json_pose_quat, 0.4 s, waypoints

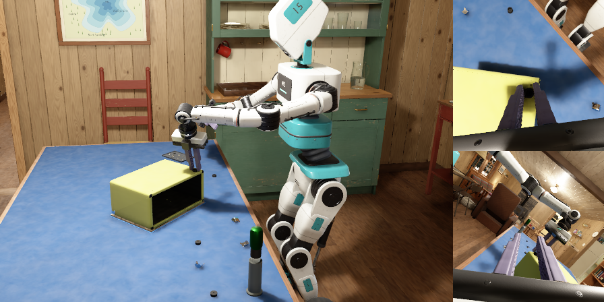R 458 -66 256, -9 100 4, 86 6 50, 32. L 564 215 165, -17 -32 -93, -87 50 -1, 19. Base. Camera 752 1935 829, -17 -93 -33, -98 18 1
{"right": {"position": [0.458, -0.066, 0.256], "rotation": [0.388, -0.320, -0.616, -0.607], "gripper": 0.032}, "left": {"position": [0.564, 0.215, 0.165], "rotation": [0.158, 0.492, -0.851, 0.095], "gripper": 0.019}, "base": [0.000, 0.000, 0.000]}

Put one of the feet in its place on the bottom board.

{"right": {"position": [0.458, -0.065, 0.256]}, "left": {"position": [0.564, 0.215, 0.163], "gripper": 0.031}}
